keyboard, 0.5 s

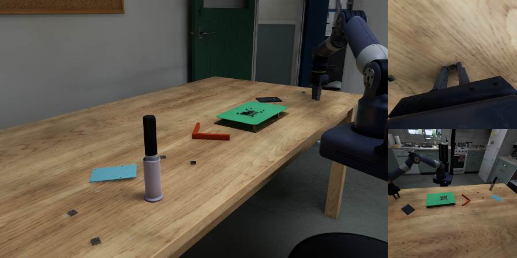R 619 405 1654, 0 100 -1, 20 -1 -98, 25. Base. Camera 417, 0 33 95, 100 1 0

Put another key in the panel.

> d1 r3 x3
